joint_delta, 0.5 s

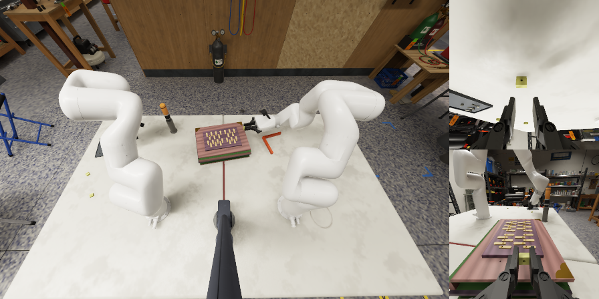R joints -10 36 3 117 71 93 -153, 489 -146 122, -17 98 -7, 98 17 0, 16. L joints 19 31 -45 118 1 58 -50, 434 562 56, -41 19 -89, -42 -91 0, 27. Camera -91 -1 794, 53 -1 -85, -1 -100 0

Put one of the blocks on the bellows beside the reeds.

R499512500493498498495484
